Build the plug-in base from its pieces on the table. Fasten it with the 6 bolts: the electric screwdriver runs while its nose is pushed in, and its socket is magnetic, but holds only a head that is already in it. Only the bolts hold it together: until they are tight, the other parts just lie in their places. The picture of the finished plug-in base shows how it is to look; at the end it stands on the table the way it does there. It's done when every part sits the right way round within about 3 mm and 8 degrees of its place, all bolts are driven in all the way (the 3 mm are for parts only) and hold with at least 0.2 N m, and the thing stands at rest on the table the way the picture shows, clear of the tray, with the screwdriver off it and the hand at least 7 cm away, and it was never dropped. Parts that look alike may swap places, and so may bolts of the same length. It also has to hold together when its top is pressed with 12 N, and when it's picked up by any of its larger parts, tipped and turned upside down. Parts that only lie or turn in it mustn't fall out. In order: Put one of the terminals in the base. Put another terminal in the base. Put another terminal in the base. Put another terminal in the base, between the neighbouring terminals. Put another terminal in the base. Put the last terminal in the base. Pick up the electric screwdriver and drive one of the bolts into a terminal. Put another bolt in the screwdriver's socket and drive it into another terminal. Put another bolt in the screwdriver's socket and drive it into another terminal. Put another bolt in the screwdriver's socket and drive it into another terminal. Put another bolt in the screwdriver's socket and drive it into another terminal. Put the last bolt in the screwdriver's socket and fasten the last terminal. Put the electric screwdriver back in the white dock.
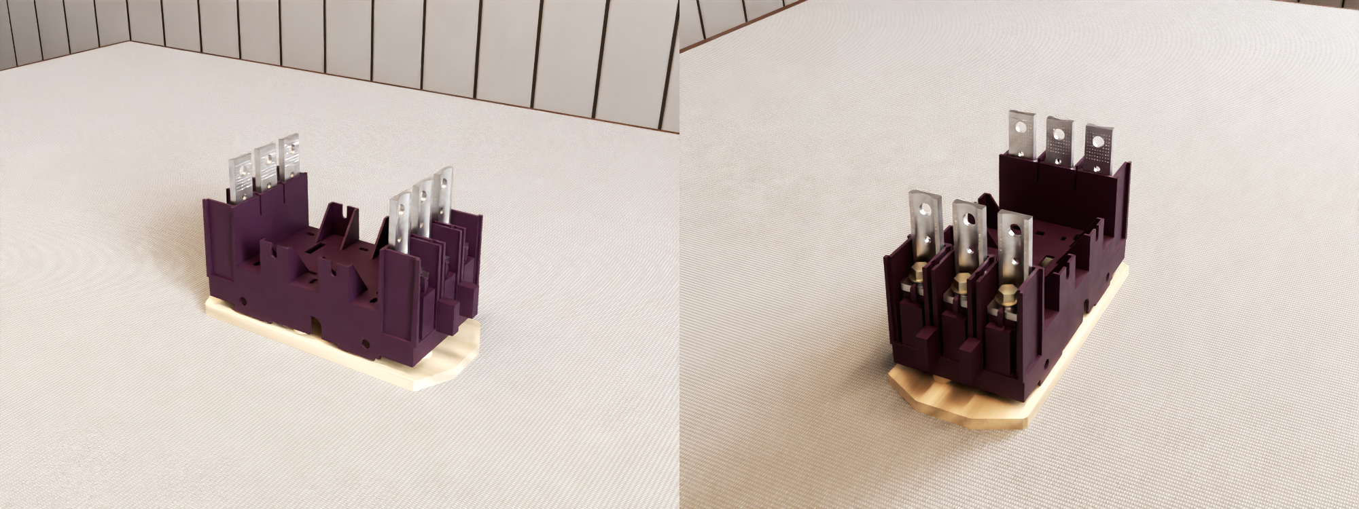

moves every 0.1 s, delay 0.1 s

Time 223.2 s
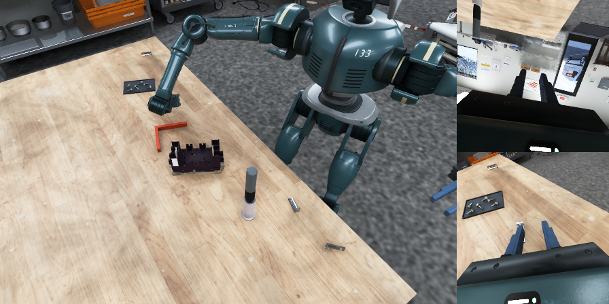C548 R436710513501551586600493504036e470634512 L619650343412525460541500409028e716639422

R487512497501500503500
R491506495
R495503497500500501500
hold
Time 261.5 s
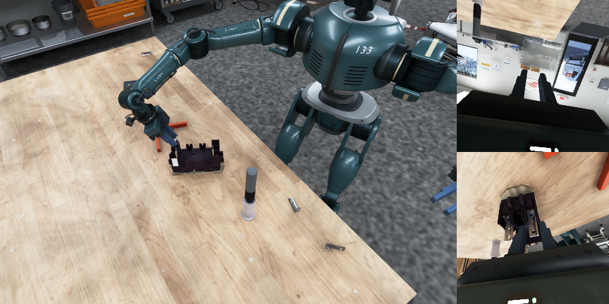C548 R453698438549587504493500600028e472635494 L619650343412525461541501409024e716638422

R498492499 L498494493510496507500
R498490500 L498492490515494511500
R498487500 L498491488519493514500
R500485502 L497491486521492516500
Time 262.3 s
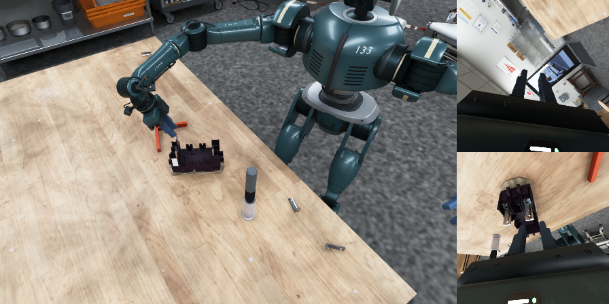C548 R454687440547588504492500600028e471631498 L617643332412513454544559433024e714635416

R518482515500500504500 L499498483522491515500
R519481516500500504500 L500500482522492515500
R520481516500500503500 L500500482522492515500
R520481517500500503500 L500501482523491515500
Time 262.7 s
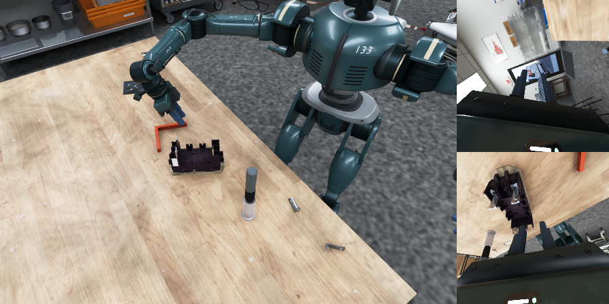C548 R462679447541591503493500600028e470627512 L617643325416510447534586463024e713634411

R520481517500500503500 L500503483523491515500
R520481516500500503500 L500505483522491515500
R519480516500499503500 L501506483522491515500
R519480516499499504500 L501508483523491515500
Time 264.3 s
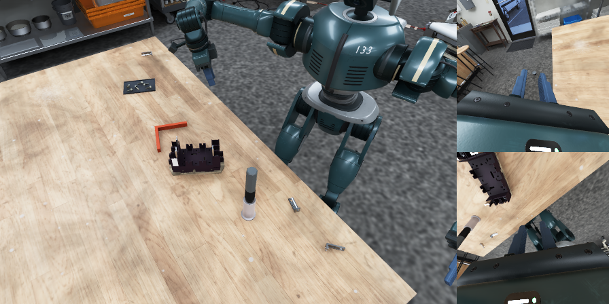C548 R487655467526597502492500600028e476624538 L617665303438535430444542571024e703629394

L497525499523489512500
L496525500523489512500
L496525503524489512500
L496526505524489511500
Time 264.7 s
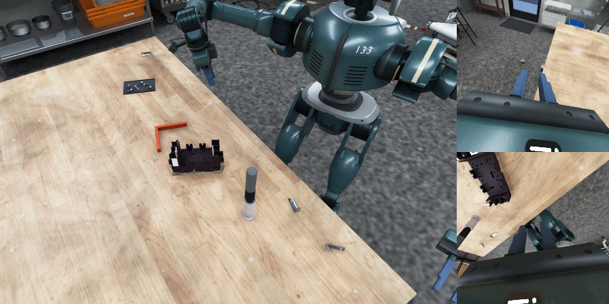C548 R487655467526597502492500600028e476624538 L615676303441547434427505568024e700631391

L495526507524489511500
L495525509524488511500e494510495
Re500497500 L495524511524488510500
L493524512523489510500e494509495
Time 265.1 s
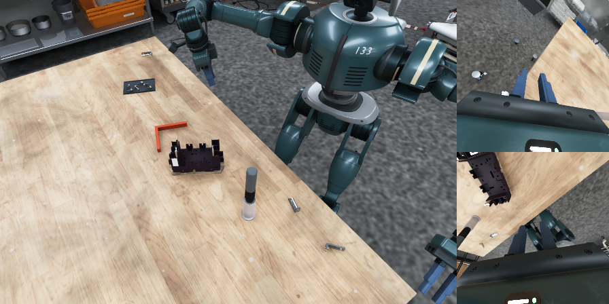C548 R487655467526597502492500600028e476624538 L613687306443559443419470550024e697634388

Re500497500 L493524512523489510500
L492526514524489509500e494512495
Re500496500 L492521515524488509500
L491522518525488509500e494511496
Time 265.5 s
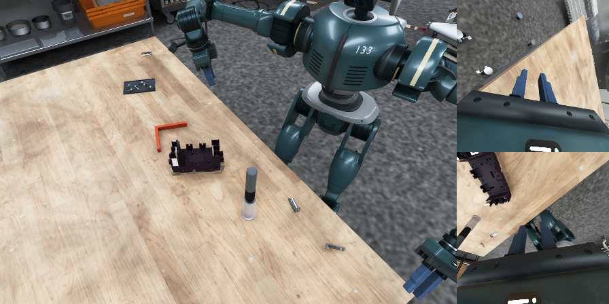C548 R487655467526597502492500600028e476624538 L610698312442568456419445521024e695637386

Re500495500 L491518517524488509500
L490522520525489508500e494512497
Re500496500 L489516519525489508500
L489518521525489508500
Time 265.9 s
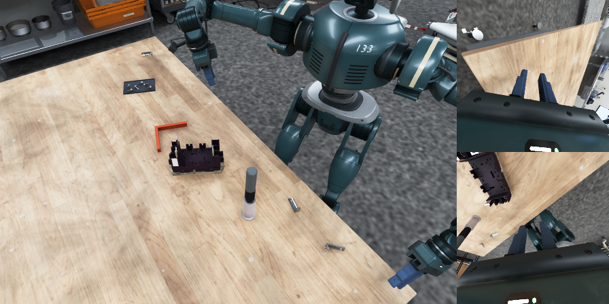C548 R487655467526597502492500600028e476623538 L606706320438574472427433484024e692640384

L489513520525489508500
L489514523525489507500
L487510522525489507500
L487509523526490507500
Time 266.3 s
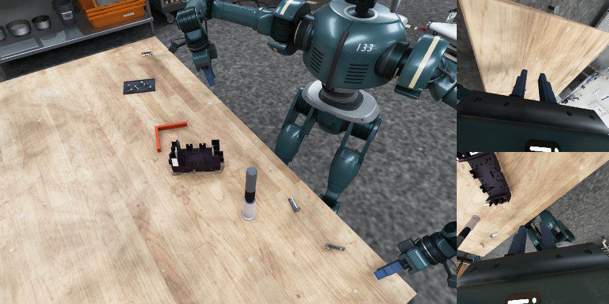C548 R487655467526597502492500600028e476623538 L601712329433573489441438448024e689644383

L487506522526490506500
L488505522526490506500
L488504522525491506500
L488503521525491506500
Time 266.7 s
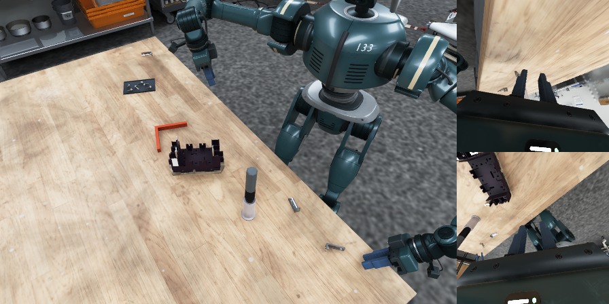C548 R486655467526597502492500600028e476623538 L595714338426567506457459420024e687648382

L488501519525491506500
L490500516524492506500
L491499515520494505500
L493498511515495504500
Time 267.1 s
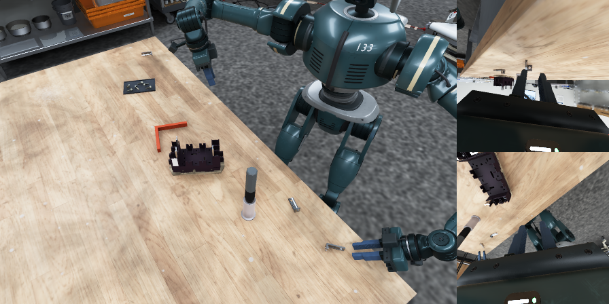C548 R487655467526597502492500600028e476623538 L590715346418555519470488405024e685652382

L495499508510497502500
L498499504506498501500
hold
L500500500
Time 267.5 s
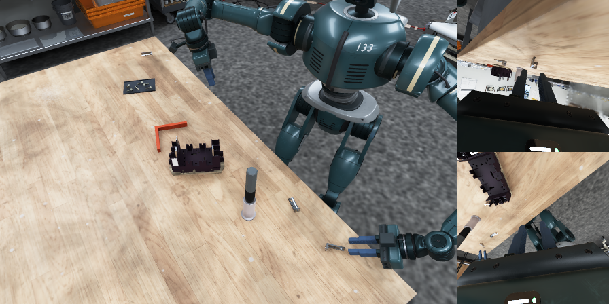C548 R486655467526597502492500600028e476623538 L588714349416549522475500403024e684654383

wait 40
L500502501
L499504502
L498509502
L496513503
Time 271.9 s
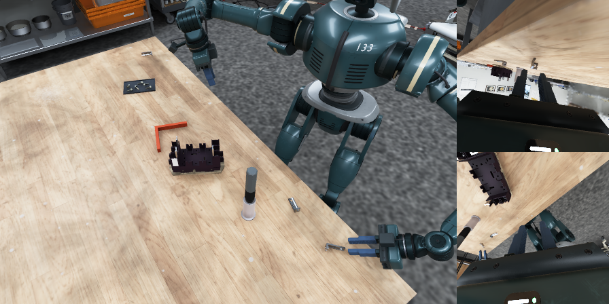C548 R487655467526597502492500600028e476623538 L588715349416549522475500403024e684654383

L495514503
L495512503
L497508502
L498505501
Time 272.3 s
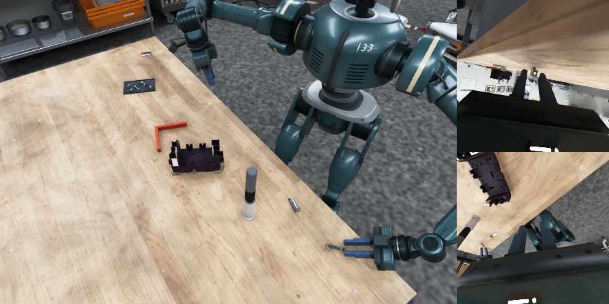C548 R487655467526597502492500600028e476623538 L586721350416549522475500403024e682658383

hold
hold
L500500500500500500476
hold
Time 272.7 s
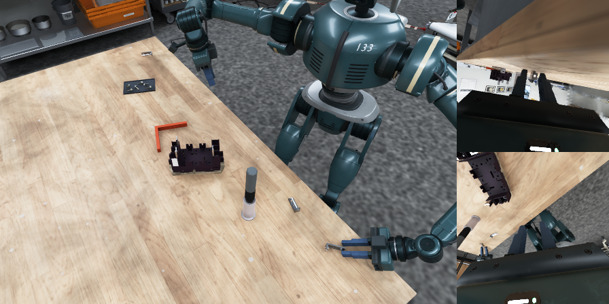C548 R487655467526597502492500600028e476623538 L586722351416550522475500403024e681658383

hold
hold
hold
hold
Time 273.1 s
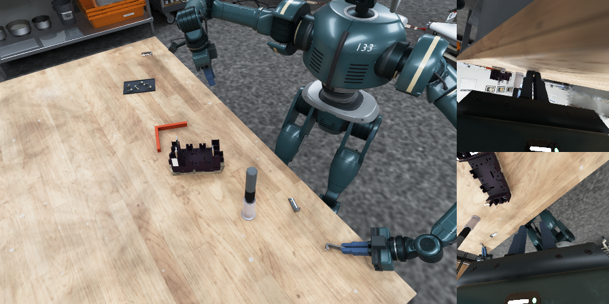C548 R487655467526597502492500600028e476623538 L586722351416550522475500403004e681658383

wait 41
L500499500
L500498500
L500494500
L499486500
L499479500
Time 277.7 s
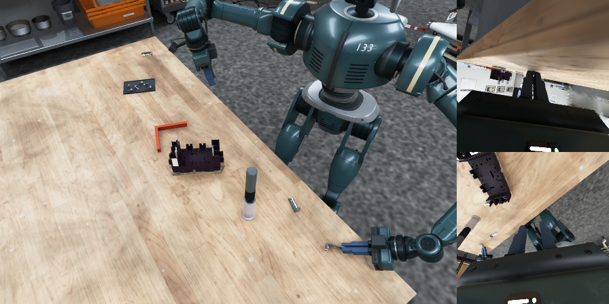C548 R487655467526597502492500600028e476623538 L586721351416550522475500403004e682658383

L499474500
L500474499
L500480499
L500487500
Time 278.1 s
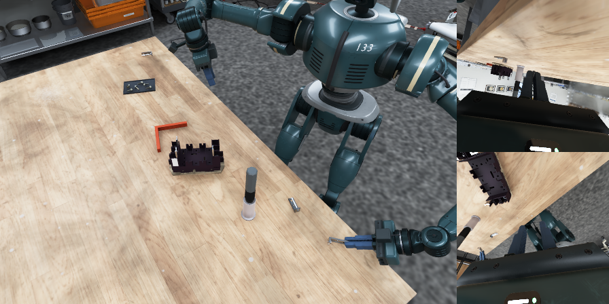C548 R487655467526597502492500600028e476623538 L586711350416550522475500403004e685653382

L500493500
hold
hold
hold
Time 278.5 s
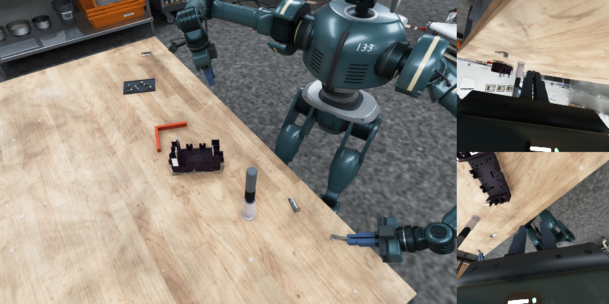C548 R487655467526597502492500600028e476623538 L586707350416549522475500403004e686651382

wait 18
B500499500
B499497500
B498495500
B497492500
R500500500 B496489500
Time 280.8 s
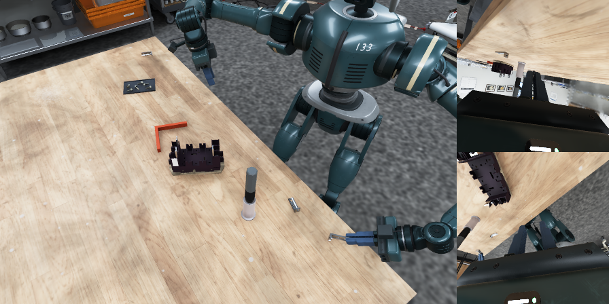C548 R486655468526597502492500600028e476623539 L585707351416549522475500403004e685651383

B495487500
B494485500
B494482499
B493480499
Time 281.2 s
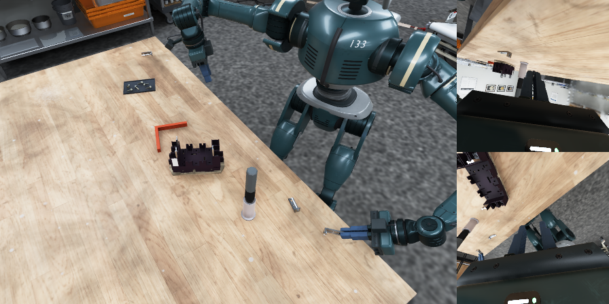C548 R483655473526597502492500600028e473623544 L582707356416549522475500403004e682651388

B492478500
B491476500
B490474500
B490472499
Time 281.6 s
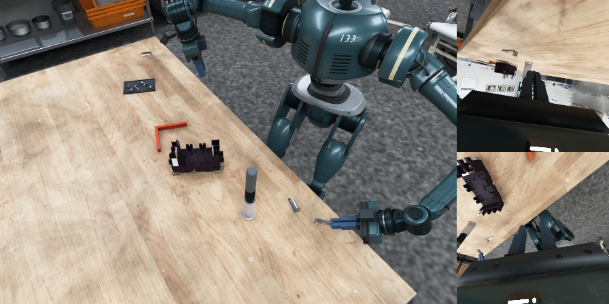C548 R477655481526597502493500600028e467623552 L576707364416549522475500403004e676651396

B489470500
B489469500
B488468500
B488466499
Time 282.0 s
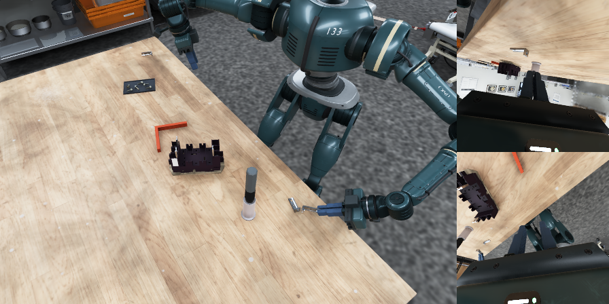C548 R469655492526597502493500600028e459623563 L568707376416549522474500403004e668651407

B487464499
B487463499
B486462500
B486461500
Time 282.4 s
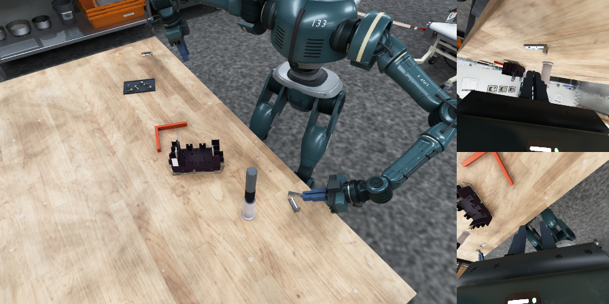C548 R460655506526597502493500600028e450623577 L558707389416549522474500403004e659651420

B485461499
B485460499
B485460500
B486459500
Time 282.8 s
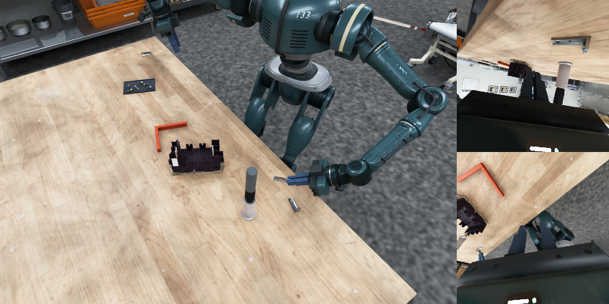C548 R450655521526597502493500600028e440623592 L548707404416549522474500403004e648651435

B486460499
B485460499
B485460499
B485460500
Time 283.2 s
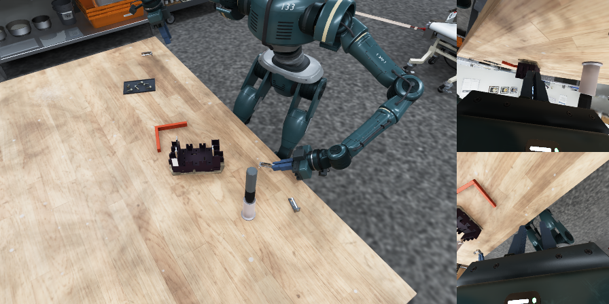C548 R439655537526597502493500600028e430623608 L537707419416550523474500403004e638651451

B486460500
B486461500
B486462499
B486463499
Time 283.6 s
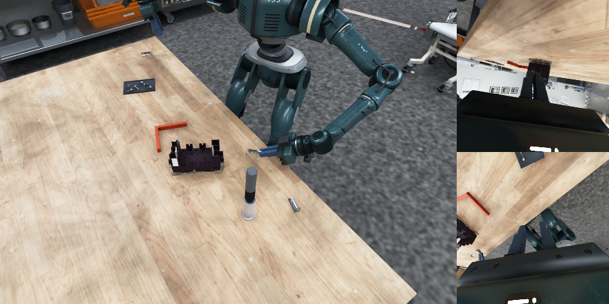C548 R429655552526597502493500600028e419623623 L527707434416549523474500403004e627651466

B487464499
B488465500
B488467500
B488469500
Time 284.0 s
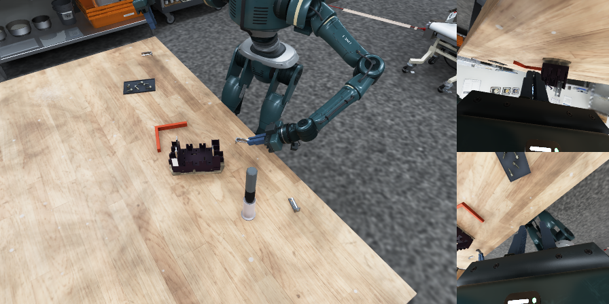C548 R420655566526597501493500600028e410623637 L517707448416549523474500404004e618651479

B489470499
B490472499
B490473500
B491476500
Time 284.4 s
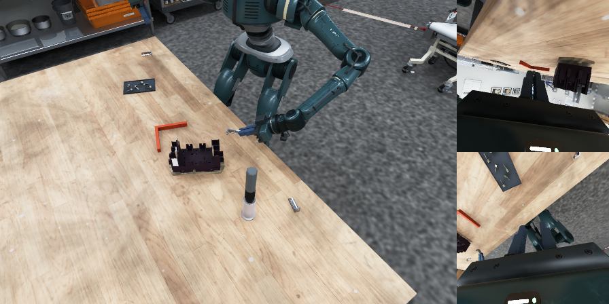C548 R412655578526597501494500600028e403623649 L509707460416549523473500404004e610651491

B492477500
B493480499
B493482500
B494484500
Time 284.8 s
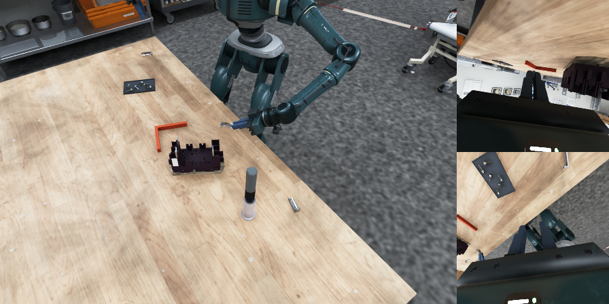C548 R406655586526597501494500600028e397623658 L503707469416550523473500404004e604651499

B495486500
B496489499
B497492500
B498494500
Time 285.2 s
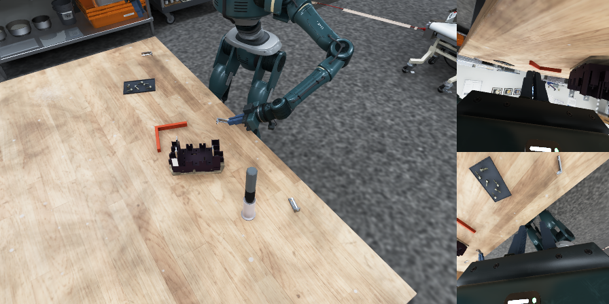C548 R402655592526597501494500600028e393623663 L500707474416550523473500404004e600651505

hold
hold
hold
hold
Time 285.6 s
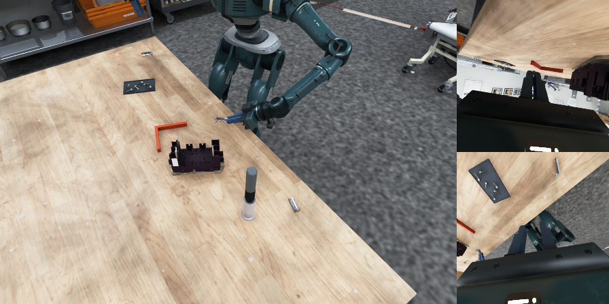C548 R401655593526597501494500600028e392623664 L499707475416550523473500404004e599651506

hold
hold
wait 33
L500497500
L500492500499500500500
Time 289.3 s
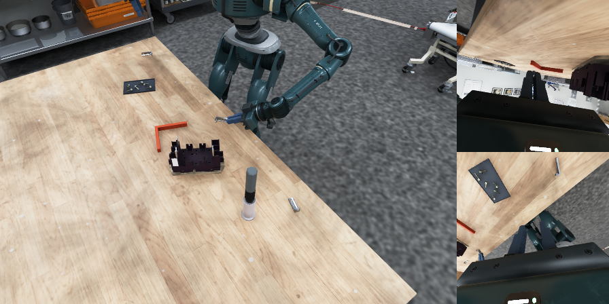C548 R401655593526597501494500600028e392623664 L499707475416549523473500404004e599651506

L499484499498500500500
L498475499497500499500
L497465497495501498500
L496457495494501498500
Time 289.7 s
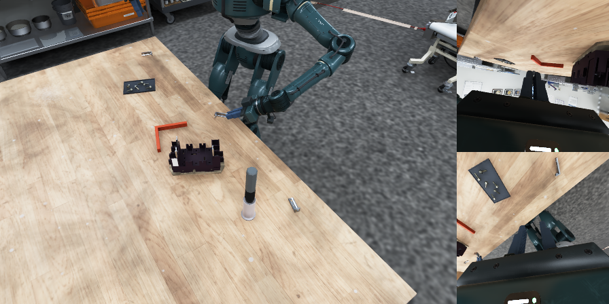C548 R401655593526597501494500600028e392623664 L498699475417551522473497404004e601648506

L494452493492502497500
L492451492490502496500
L490452490488502495500
L488455489486503495500
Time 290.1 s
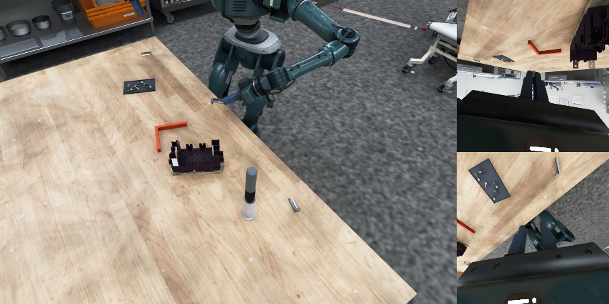C548 R401655593526597501494500600028e392623664 L496678472420558516470486406004e602641505

L485456487484504494500
L483457484482505492500
L481459481480506490500e468487480
L479463479479507488500
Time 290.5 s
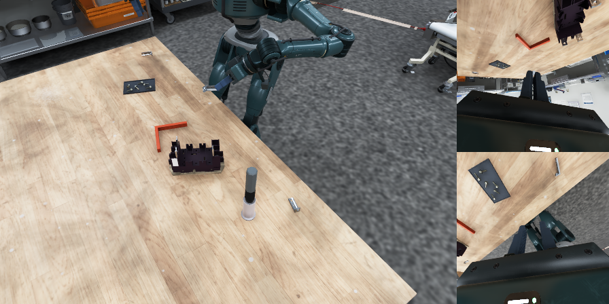C548 R401655593526597501494500600028e392623664 L489659466428569506461467414004e595637499

L478469479479508487500
L477475479479509486500
L477480478479510485500
L477485478480510484500
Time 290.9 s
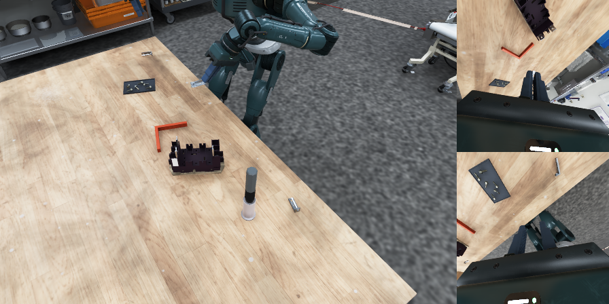C548 R401655593526597501494500600028e392624664 L480647457444582490443453433004e577630491

L477491478481510483500
L477497478482511483500
L477504477483511482500
L477512477484511481500
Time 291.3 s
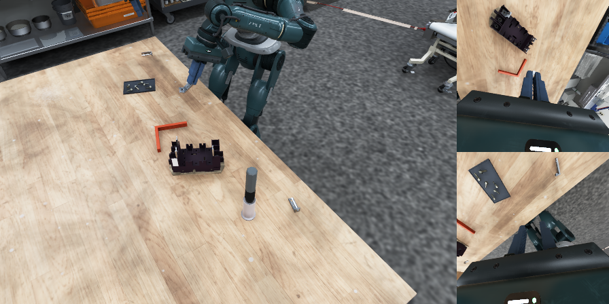C548 R401655593526597501494500600028e392624664 L470644447463589474422455457004e558622488

L477521478486511480500e455491506
L477529479487512480500
L480536481489511482500
L483544484491509483500
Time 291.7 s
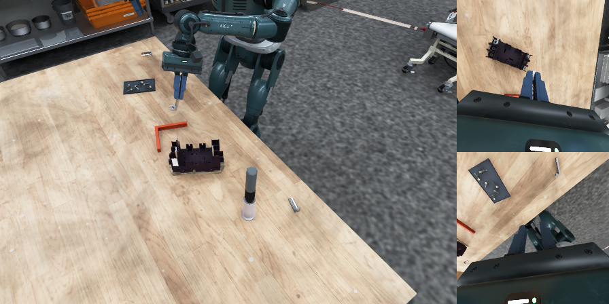C548 R402655593526597502494500600028e392622665 L460653438485591461406475478004e538618490

L487546487493508486500
L491546490494507488500
L495542493496505491500
L497538497498503494500
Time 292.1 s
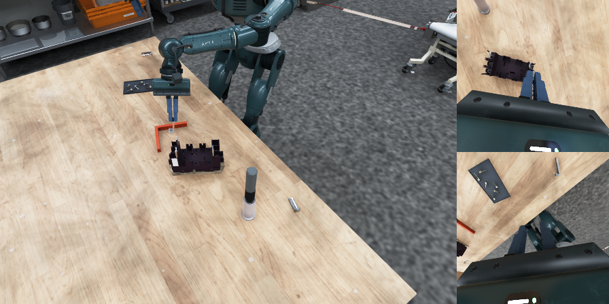C548 R401655593526597501494500600028e392622665 L456671432499588452401493490004e523625495

L498531499499502497500
L499524500499501498500
L499518500
L499514500500501499500
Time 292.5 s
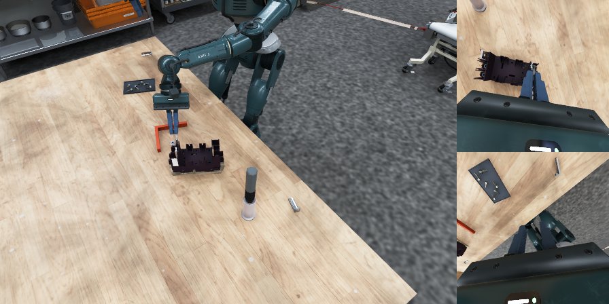C548 R401655593526597501494500600028e392622665 L455683432502587451400498493004e518631498

L499511500500501499500
L500507500
L500503500
hold
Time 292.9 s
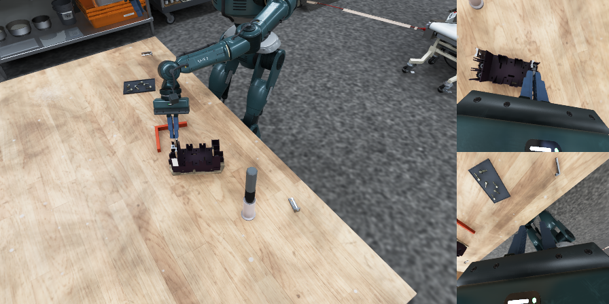C548 R401655593526597501494500600028e392622665 L455687432502587451400499493004e517633499

hold
hold
L500500500
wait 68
L500502500
L500503500
L500505500500500499500
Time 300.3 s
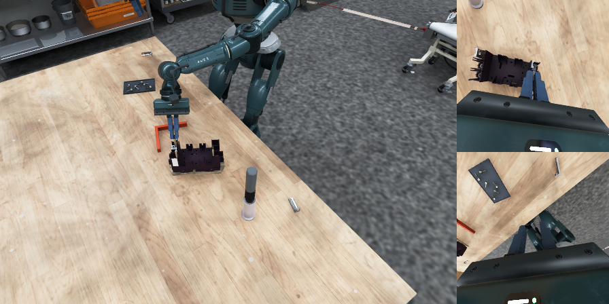C548 R401655593526597501494500600028e392622665 L455688432502587451400499493004e517634499

L500505500
L500506501
L501506500
L501506500
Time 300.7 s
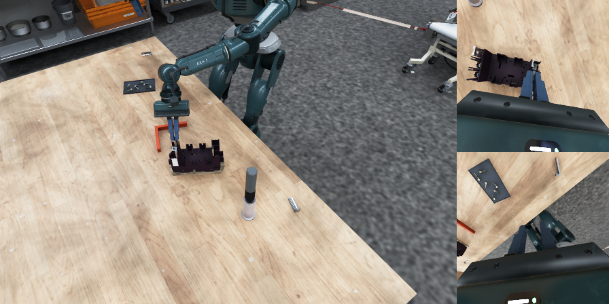C548 R401655593526597501494500600028e392622665 L455690432503587451400500493004e516635500

L501505500
L500505501
L501505500
L501505500
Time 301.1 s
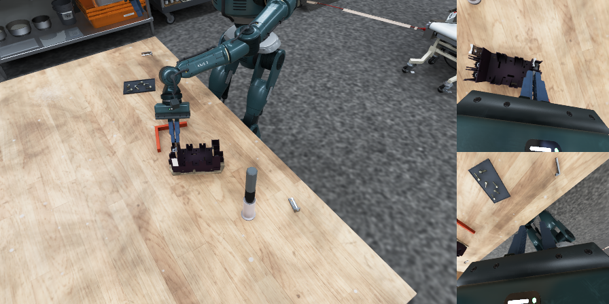C548 R401655593526597501494500600028e392622665 L455693432503587451400500493004e516636500

L501505500
L500506500
L500506500
L500505500
